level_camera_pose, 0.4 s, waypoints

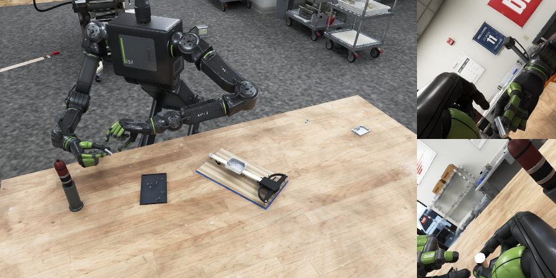R -361 767 895, 100 0 2, 2 0 -100, 4, tips 15 33 124, 16 58 125, 6 45 64, -10 42 58, -22 41 52. L -328 742 913, -66 64 -40, 71 71 -2, 25, tips 15 -19 124, 15 -75 125, 6 -43 74, -9 -40 66, -21 -40 59. Base. Camera 907, 0 62 79, 100 -1 0
R410692474600500502502500400004t500500500i500500500m500500500r500500500l500500500 L418686478434564460571571498025t500500500i500500500m500500500r500500500l500500500 B500500500

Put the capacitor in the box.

R410692474600500502502500400000t501507498i501492497l501499501 L414690476434564460570571498025
